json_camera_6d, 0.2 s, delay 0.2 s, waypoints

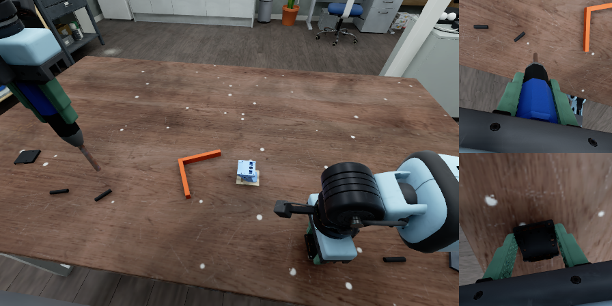R 186 198 445, 8 67 74, 1 -74 67, 51. L -284 -64 338, 0 67 75, 100 5 -4, 33. Base. Head 8 48. Camera 1255, 0 -67 -74
{"right": {"position": [0.186, 0.198, 0.445], "rotation": [-0.997, 0.044, 0.070, 0.015, -0.742, 0.670], "gripper": 0.051}, "left": {"position": [-0.284, -0.064, 0.338], "rotation": [0.068, -0.743, 0.665, 0.998, 0.052, -0.044], "gripper": 0.033}, "base": [0.000, 0.000, 0.000], "head": [0.138, 0.839]}

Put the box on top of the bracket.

{"right": {"position": [0.159, 0.133, 0.421], "rotation": [-0.843, -0.373, 0.388, 0.537, -0.629, 0.563], "gripper": 0.041}, "left": {"position": [-0.285, -0.064, 0.337], "rotation": [0.067, -0.742, 0.667, 0.998, 0.047, -0.047], "gripper": 0.000}, "base": [0.000, 0.000, 0.000], "head": [0.138, 0.839]}
